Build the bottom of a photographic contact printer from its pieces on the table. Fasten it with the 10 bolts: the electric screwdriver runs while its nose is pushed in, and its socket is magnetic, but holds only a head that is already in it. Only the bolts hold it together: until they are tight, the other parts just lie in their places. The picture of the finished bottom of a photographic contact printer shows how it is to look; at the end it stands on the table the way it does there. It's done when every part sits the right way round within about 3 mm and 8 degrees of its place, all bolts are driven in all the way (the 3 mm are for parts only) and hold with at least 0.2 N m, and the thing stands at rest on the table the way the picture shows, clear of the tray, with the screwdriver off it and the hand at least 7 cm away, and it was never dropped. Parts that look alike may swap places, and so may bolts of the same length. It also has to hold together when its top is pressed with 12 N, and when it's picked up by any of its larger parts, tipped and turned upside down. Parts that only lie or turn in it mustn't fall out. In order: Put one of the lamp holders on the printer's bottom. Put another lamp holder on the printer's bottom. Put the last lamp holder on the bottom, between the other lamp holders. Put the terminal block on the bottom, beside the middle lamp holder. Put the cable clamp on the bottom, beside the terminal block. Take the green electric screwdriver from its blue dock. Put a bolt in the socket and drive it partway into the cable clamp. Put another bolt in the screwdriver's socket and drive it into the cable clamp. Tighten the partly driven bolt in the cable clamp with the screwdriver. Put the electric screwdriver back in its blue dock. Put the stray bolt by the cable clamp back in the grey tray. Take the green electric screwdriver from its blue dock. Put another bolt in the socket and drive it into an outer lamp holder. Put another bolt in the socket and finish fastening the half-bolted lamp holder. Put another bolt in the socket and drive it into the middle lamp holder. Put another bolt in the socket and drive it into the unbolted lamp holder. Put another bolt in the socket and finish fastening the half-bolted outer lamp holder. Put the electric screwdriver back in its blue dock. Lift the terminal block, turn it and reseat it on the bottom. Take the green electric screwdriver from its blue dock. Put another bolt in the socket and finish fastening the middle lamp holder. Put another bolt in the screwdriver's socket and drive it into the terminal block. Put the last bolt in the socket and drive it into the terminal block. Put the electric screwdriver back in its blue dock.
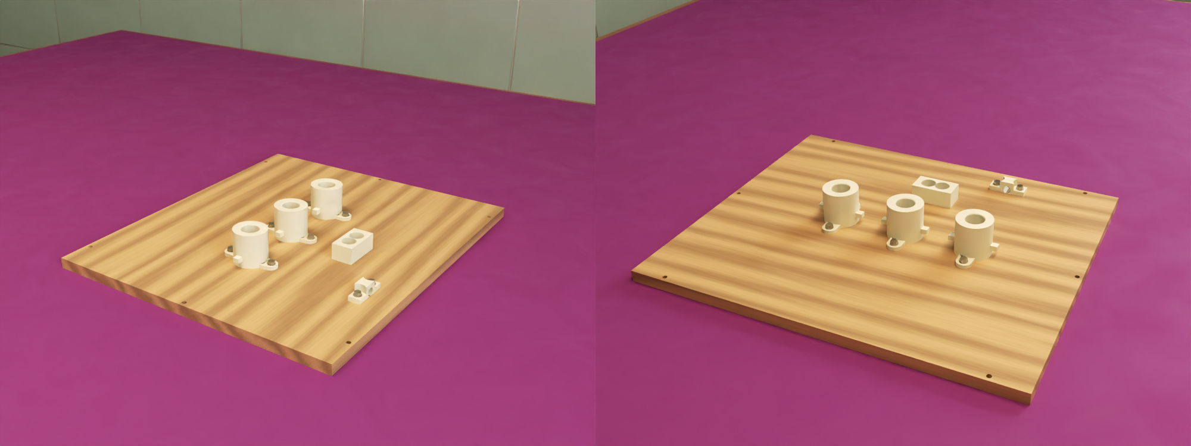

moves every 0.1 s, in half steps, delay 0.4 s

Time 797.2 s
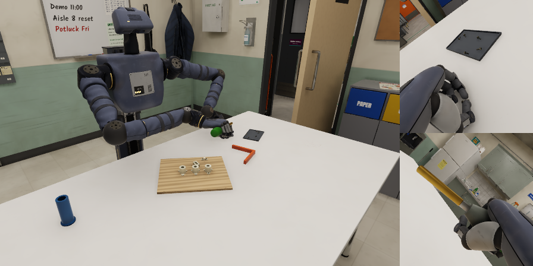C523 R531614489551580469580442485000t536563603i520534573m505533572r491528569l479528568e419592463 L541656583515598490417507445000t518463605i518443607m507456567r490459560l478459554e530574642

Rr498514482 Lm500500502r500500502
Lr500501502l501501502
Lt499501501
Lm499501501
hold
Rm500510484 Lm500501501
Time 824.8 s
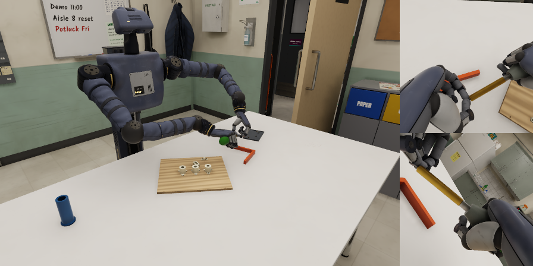C523 R539634503541583463587452489000t536563603i520535572m506533572r491528569l479528568e431598477 L546632536449578464423477559000t518460606i519446608m507456566r490458559l478459553e531566643

Ri501511482 L507506519
L507502514t499498500i500502499
Rr498514481 L505502509
R500500500500500500500 L498500501t500499500
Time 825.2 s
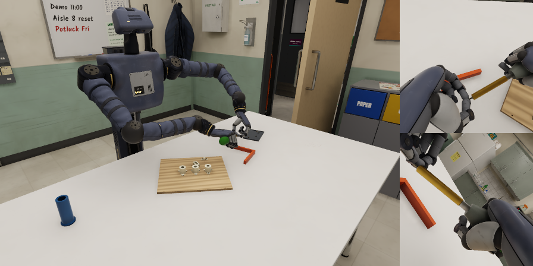C523 R539634503541583463587452489000t536563603i520535572m506533572r492528569l479528568e431598478 L547633538449578464423477559000t518459605i519447608m507456566r490458559l478459553e531566644

Ri502511483 L496498497i500503499
R498498501
Lt500498500
hold
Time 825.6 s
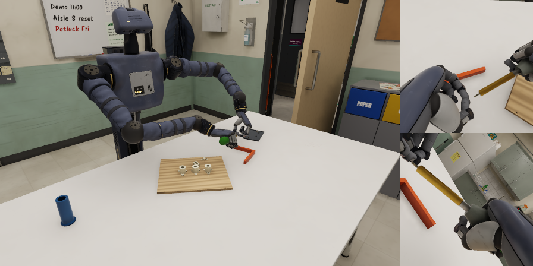C523 R539634503541583463587452489000t536563603i519534572m506533572r491528569l479528568e431598478 L549633541449578464423477559000t518458605i519447608m507456566r490458559l478459553e530565645

Lt500498499
Lt500498499i501503498
hold
Rr498514482
hold
Ri502511483
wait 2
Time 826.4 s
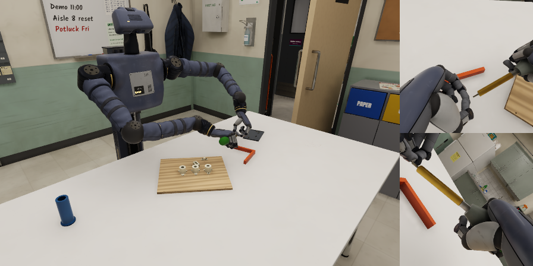C523 R539634503541583463587452489000t536563603i519534572m506533572r491528569l479528568e431598478 L548633540449578464423477559000t518458606i519448608m507456566r490458559l478459553e530565645

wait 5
Rr499514482
hold
hold
hold
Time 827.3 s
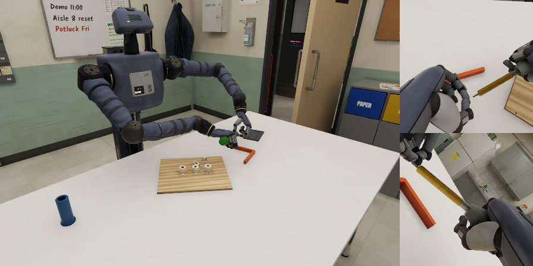C523 R539634503541583463587452489000t536563603i519534572m506533572r491528569l479528568e431598478 L548633540449578464423477559000t518458606i520448608m507456566r490458559l478459553e530565645

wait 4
Ri503511483
hold
hold
Ri502511483
hold
Rl499513479
hold
hold
hold
Rr498514482
hold
hold
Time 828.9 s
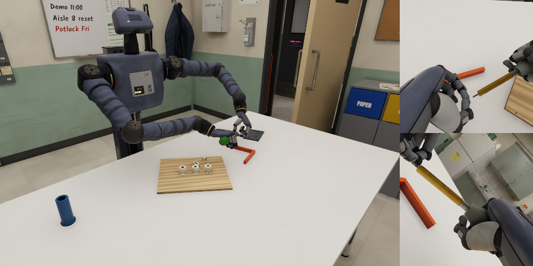C523 R539634503541583463587452489000t536563603i520534572m506533572r492528569l479528568e431598478 L548633540449578464423477559000t518458606i520448608m507456566r490458559l478459553e530565645

hold
hold
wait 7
Rm499510484
hold
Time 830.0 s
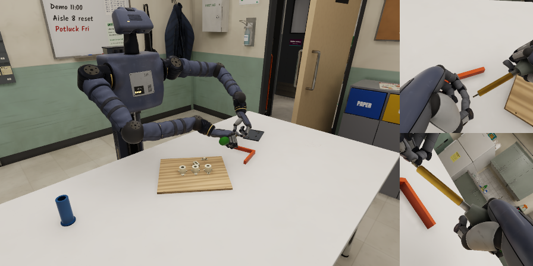C523 R539634503541583463587452489000t536563603i520534572m506533572r491528569l479528568e431598478 L548633540449578464423477559000t518458606i520448608m507456566r490458559l478459553e530565645

hold
hold
Rm500510484
hold
Ri501511483
Rl499513478
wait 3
Ri502511483
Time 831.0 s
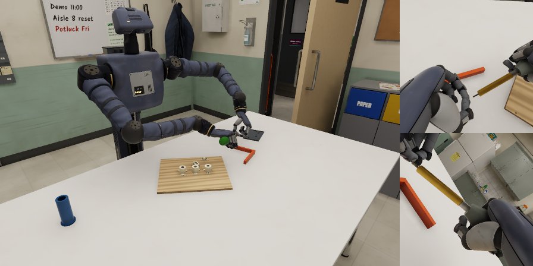C523 R539634503541583463587452489000t536563603i519534572m505533572r491528569l479528568e431598478 L548633540449578464423477559000t518458606i520448608m507456566r490458559l478459553e530565645

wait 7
Ri502511484l498513479
hold
hold
hold
Rm500510484
hold
hold
R497496499l499513478
R492494493498500501500 L501500502t500500499i500501499m500500502r500501501l501500502
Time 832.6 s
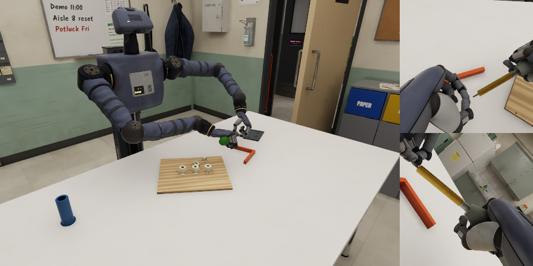C523 R539634503541583463587452489000t536563603i519535573m505533572r491528569l479528568e431598478 L548633540449578464423477559000t518458606i520448608m507456566r490458559l478459553e530565645

R485488481493500504500 L500502500499504498500t500504501i500497500m500500506r500502503l501502503
R473482465484500508500 L496504488499512494500t500507501i499494500m499500506r500501503l501502504
R460474453477500512500i503511483 L490508472501520488500m499500506
R445468441466500518500e478458448 L485510449500532482500t500505500i499495500r500500502
R435460435457500522500 L480512431500540478500r500500502l500500502
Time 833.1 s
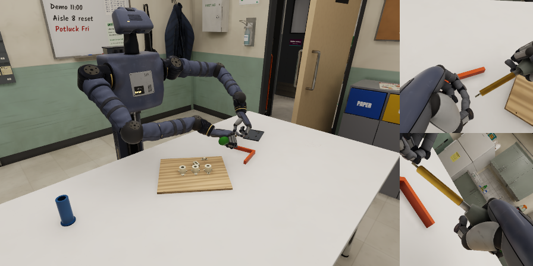C523 R538634502541583462587452489000t536563603i519535573m505533572r491528569l479528568e431598477 L548633540449578464423477559000t518458605i519447608m507456567r490459560l479460554e530565645

R432456434452500525500 L472516415498548474500r500500502
R433458440450500526500e481448456 L465520406499552471500r500500502
R436460446450500526500i502511483 L463518402499554471500r500500502
R438462451450500526500 L463518402499554471500
